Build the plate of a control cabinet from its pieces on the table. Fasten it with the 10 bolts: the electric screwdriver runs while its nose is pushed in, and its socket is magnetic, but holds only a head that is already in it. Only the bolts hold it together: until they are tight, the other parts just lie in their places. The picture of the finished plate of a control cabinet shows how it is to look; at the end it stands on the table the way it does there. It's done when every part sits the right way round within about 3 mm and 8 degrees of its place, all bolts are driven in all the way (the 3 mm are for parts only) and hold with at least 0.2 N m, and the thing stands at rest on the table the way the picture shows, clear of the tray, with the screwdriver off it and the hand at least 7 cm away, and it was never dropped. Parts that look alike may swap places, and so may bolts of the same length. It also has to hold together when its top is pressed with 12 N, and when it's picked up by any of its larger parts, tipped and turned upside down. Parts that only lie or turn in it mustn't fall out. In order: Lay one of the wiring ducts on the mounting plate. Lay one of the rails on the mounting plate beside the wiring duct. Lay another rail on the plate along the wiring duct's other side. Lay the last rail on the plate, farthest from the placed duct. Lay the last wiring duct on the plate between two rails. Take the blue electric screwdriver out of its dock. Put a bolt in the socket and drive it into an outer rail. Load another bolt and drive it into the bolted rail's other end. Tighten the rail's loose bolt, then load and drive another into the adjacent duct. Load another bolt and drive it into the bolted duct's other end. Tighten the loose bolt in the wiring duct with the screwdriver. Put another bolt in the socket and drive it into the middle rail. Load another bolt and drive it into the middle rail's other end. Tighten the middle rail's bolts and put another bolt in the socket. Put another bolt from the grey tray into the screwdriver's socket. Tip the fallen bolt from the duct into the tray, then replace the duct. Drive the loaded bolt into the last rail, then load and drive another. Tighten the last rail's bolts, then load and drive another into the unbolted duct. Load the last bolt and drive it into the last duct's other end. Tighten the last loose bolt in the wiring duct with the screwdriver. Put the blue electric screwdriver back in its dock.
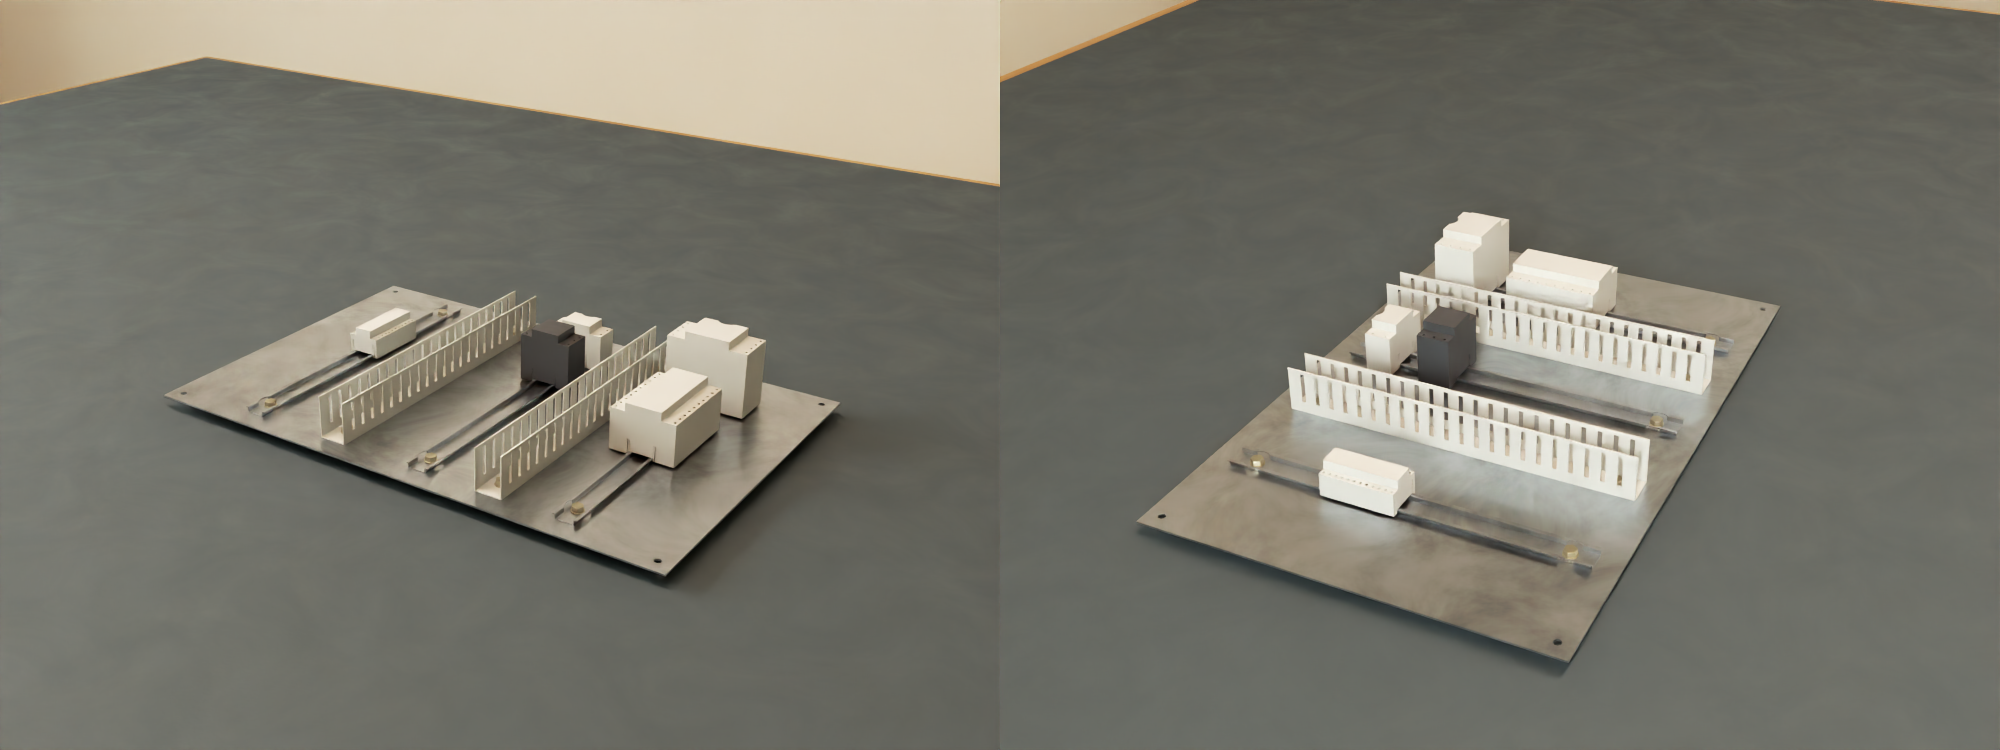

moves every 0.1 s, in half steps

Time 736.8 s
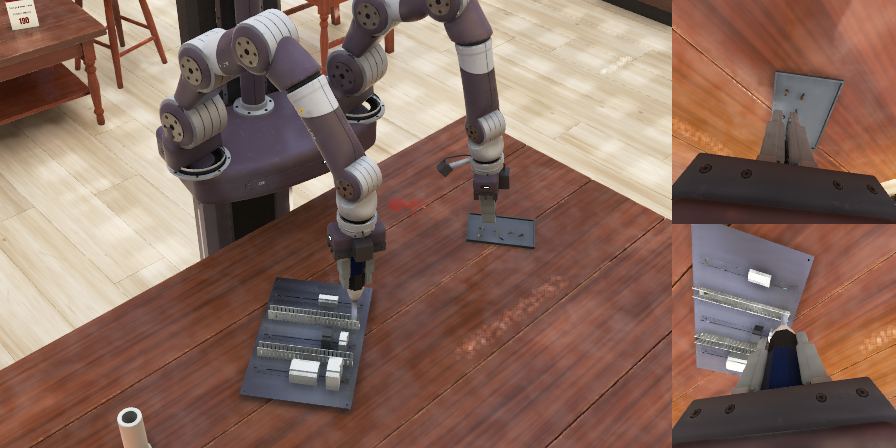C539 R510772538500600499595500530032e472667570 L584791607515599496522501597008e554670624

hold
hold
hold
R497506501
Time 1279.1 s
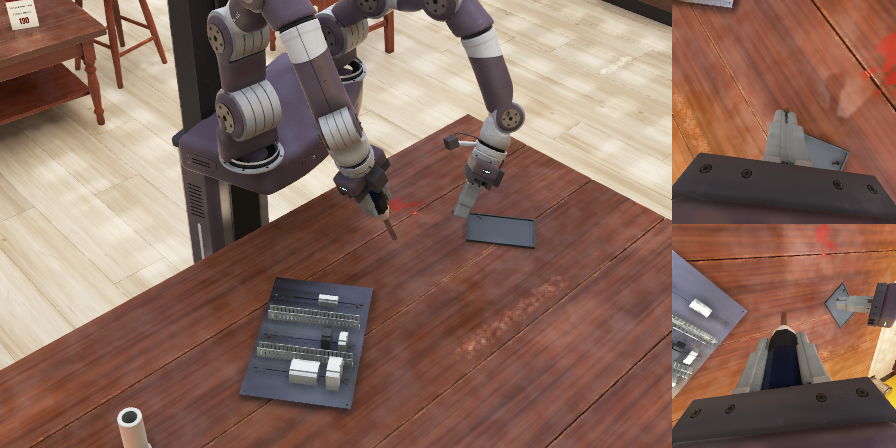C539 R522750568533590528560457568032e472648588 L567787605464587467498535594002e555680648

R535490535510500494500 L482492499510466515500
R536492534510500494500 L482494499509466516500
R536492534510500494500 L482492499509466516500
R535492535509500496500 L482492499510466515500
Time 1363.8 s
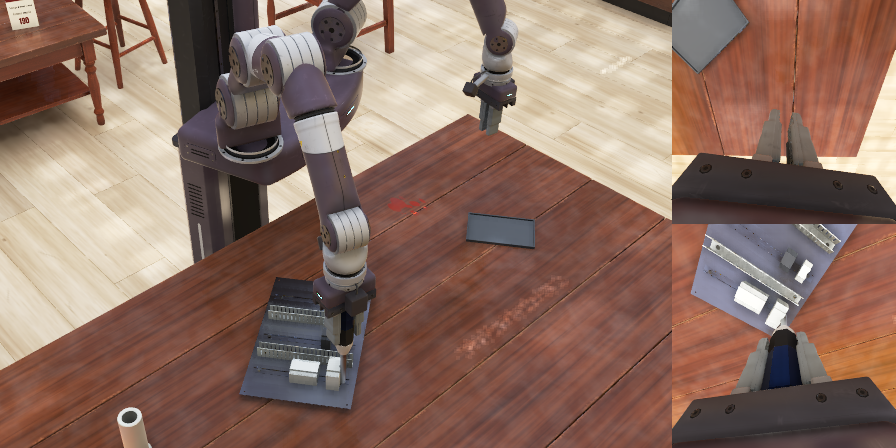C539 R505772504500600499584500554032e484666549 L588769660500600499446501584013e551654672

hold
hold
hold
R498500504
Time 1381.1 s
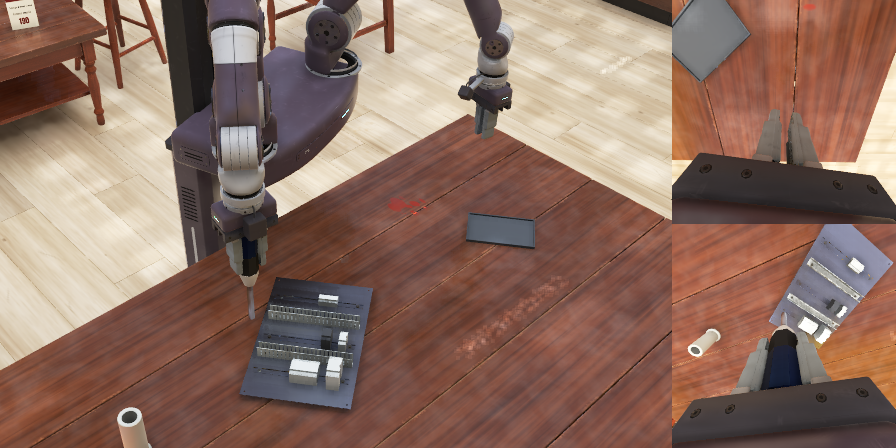C539 R465741515500600499584501554032e458643570 L585770657500600499446501584013e547654668

B488453500
B486446500
B484440500
B483436500
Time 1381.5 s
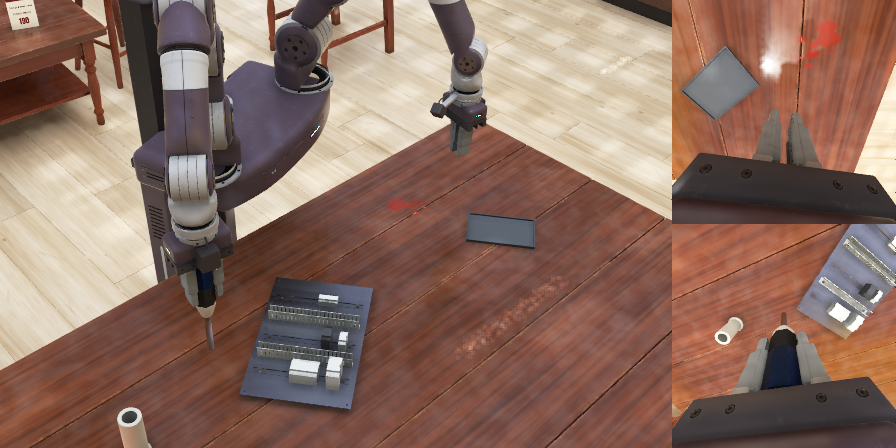C539 R446742495500600499584500554032e443643553 L567769637500600499446501584013e532654651

B482435500
B483437500
B484442500
B486448500
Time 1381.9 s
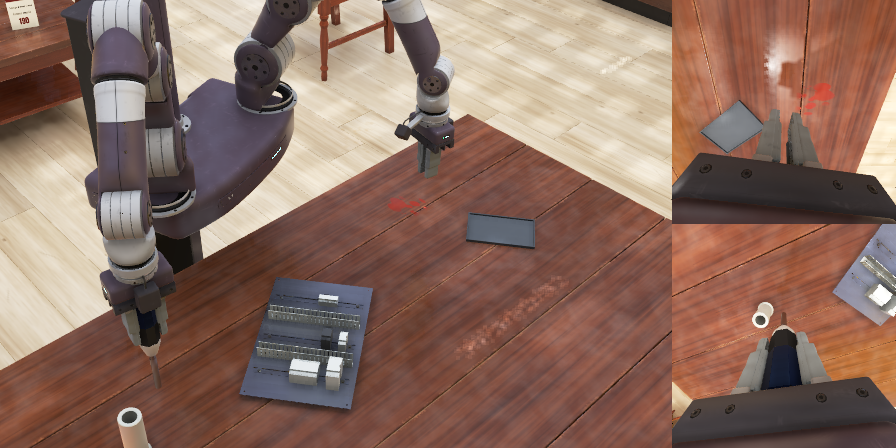C539 R428742474500600500584500554032e424643533 L548769617500600500446500584013e513655631

B488456500
B491466500
B494478500
hold
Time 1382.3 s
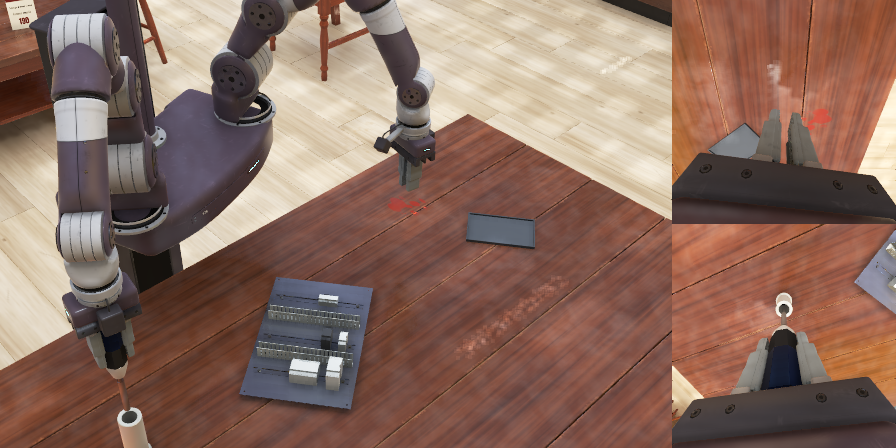C539 R419742465500600500584500554032e414643522 L539769607500600500446500584013e503655620

R503494506499500502500
hold
hold
hold
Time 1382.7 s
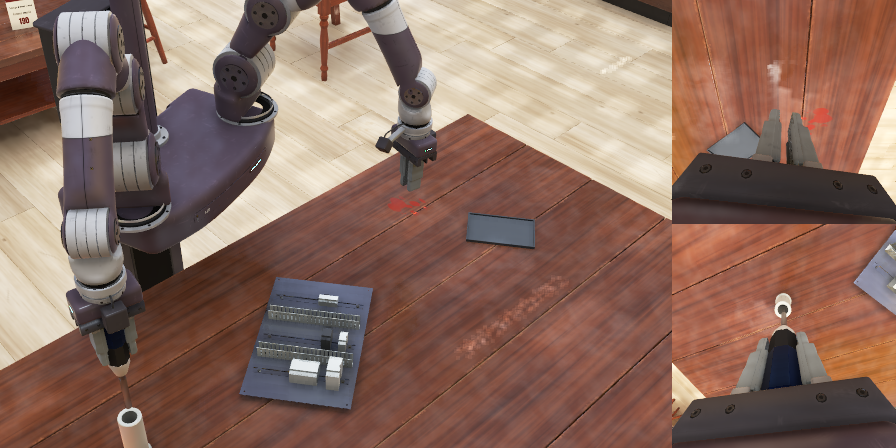C539 R420742466499600499584501554032e414643521 L540770608500600499446501584013e503655620

hold
hold
hold
hold
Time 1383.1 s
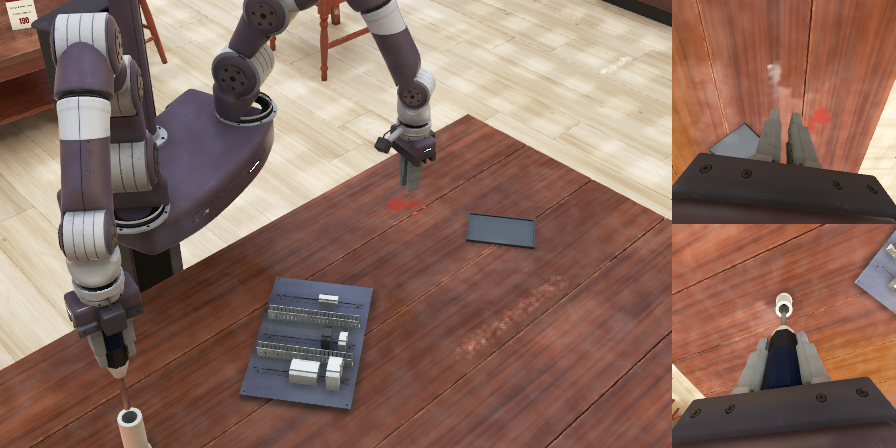C539 R419742465500600500584501554032e414643521 L540769608500600500446500584013e503655620

hold
hold
hold
hold
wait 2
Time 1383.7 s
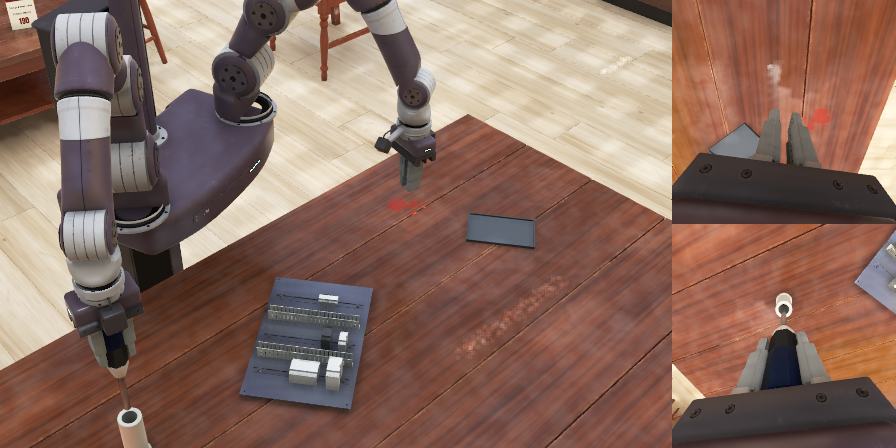C539 R419742465500600499584501554032e414643521 L540769608500600500446501584013e503655620

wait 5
R498504504
R497514505
R496530507
R494542506
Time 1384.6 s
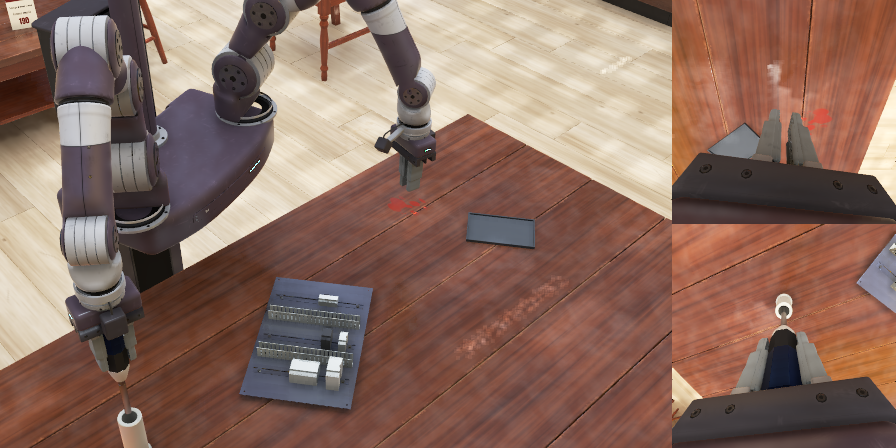C539 R419746466500600500584501554032e414644519 L540769608500600500446501584013e503655620

R495556504
R496564503
R496568503
R498568504
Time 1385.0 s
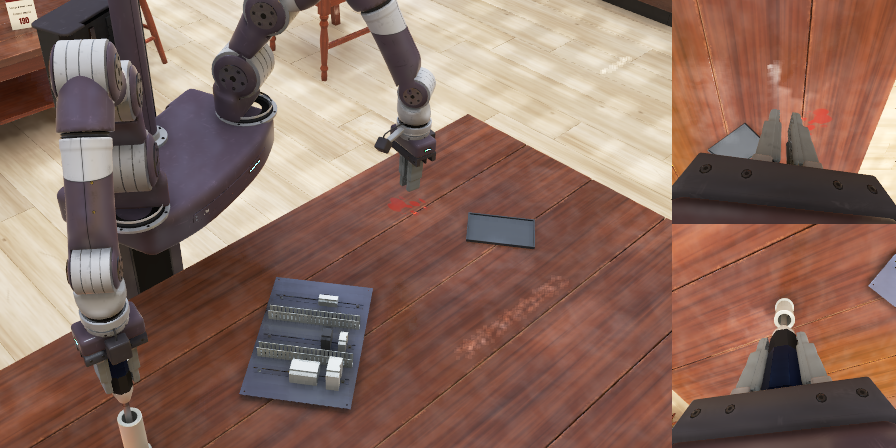C539 R418760466500600500584500554032e414650511 L540769608500600499446501584013e503655620

R499556502
R499540502
R498524504
R497516505
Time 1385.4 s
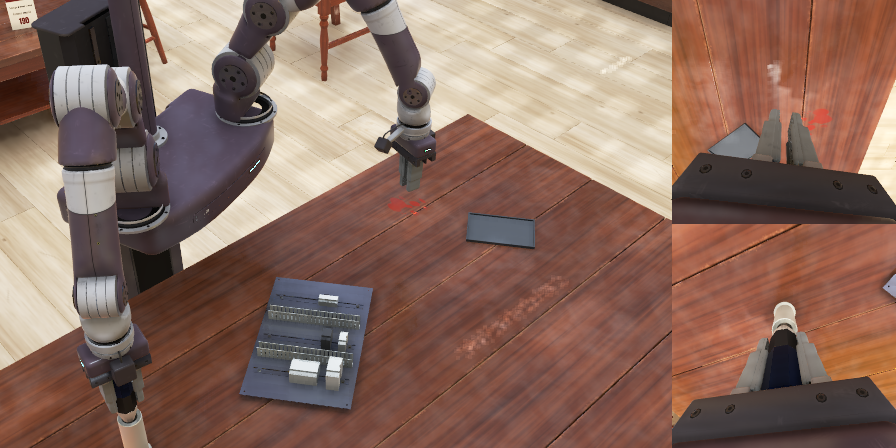C539 R418770466500600500584500554032e415655505 L540769608500600500446501584013e502654620

R498510504
R501506503
R499504502
hold
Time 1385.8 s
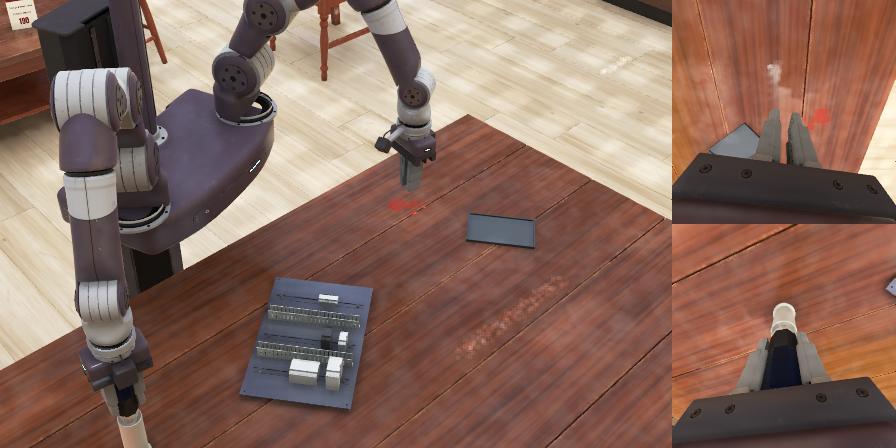C539 R419772466500600499584501554032e415656504 L540769608500600499446501584013e503654620

hold
hold
hold
R496504503500500500519
hold
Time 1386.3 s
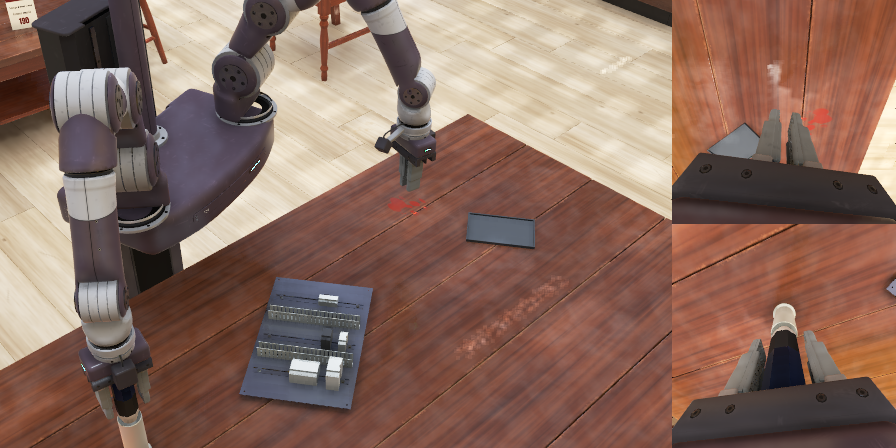C539 R418773466500600500584500554052e415656504 L540769608500600499446501584013e503655620

R499500502
hold
R499494502
R498482504
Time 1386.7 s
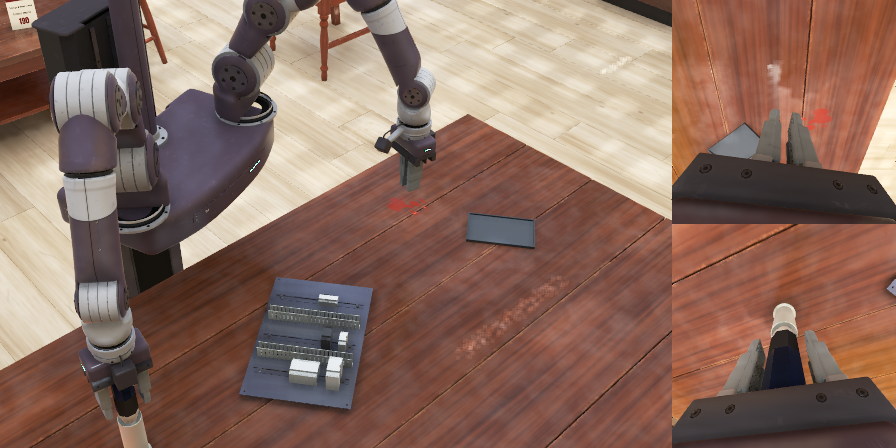C539 R418772466500600500584501554051e415656504 L540769608500600500446501584013e503655620

R498464504
R500442500
R500424500
R501416503
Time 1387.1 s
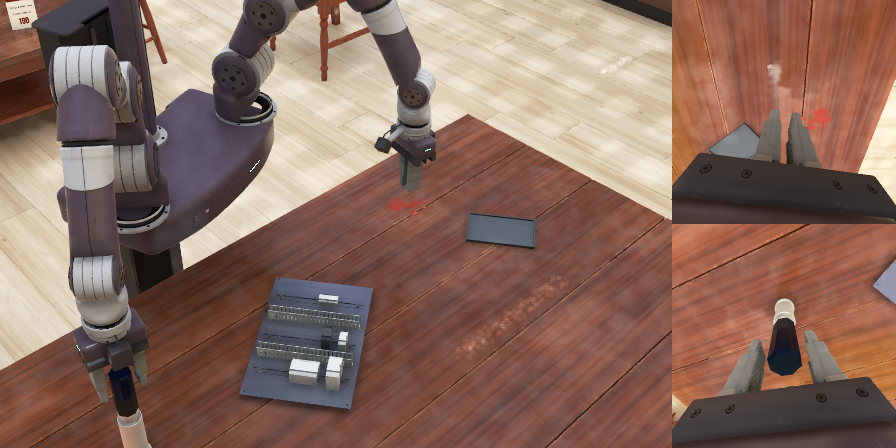C539 R419759466500600499584501554051e414650511 L540769608500600500446500584013e503655620

R502418505
R503436504
R501458503
R499478502
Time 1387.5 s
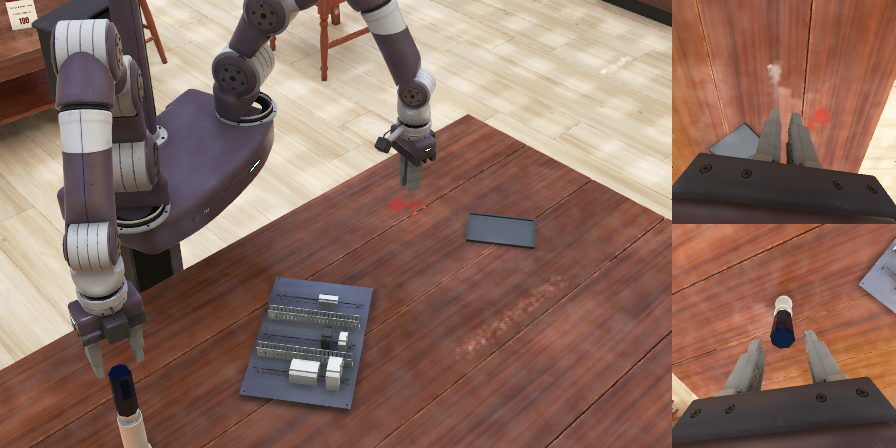C539 R419747467500600499584501554051e414645519 L540769608500600500446501584013e503655620

hold
hold
hold
hold
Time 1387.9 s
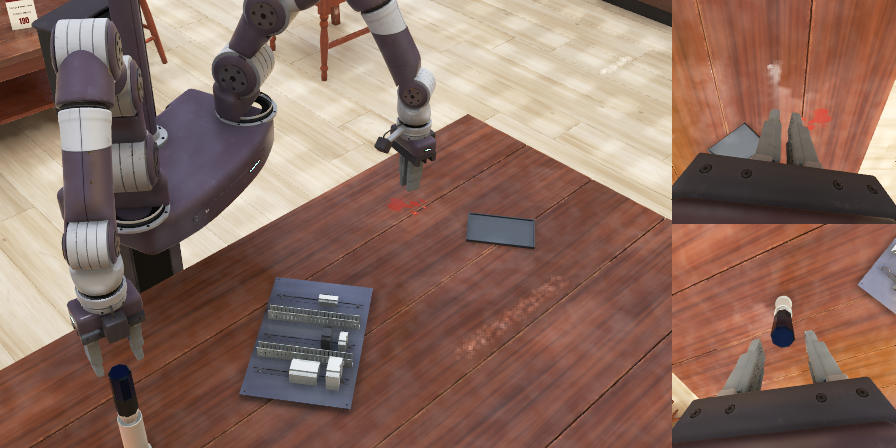C539 R419747467500600499584501554051e414644519 L540769608500600500446501584013e503655620

hold
hold
hold
hold
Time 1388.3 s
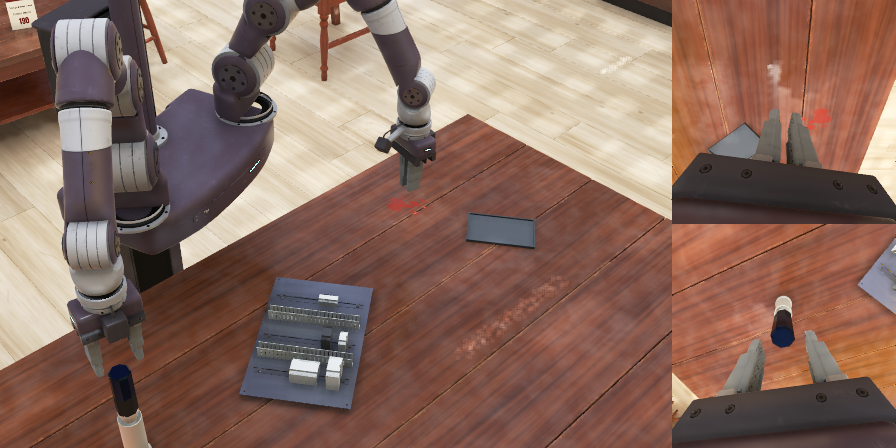C539 R419747467500600499584501554051e414644519 L540769608500600499446501584013e503655620

done
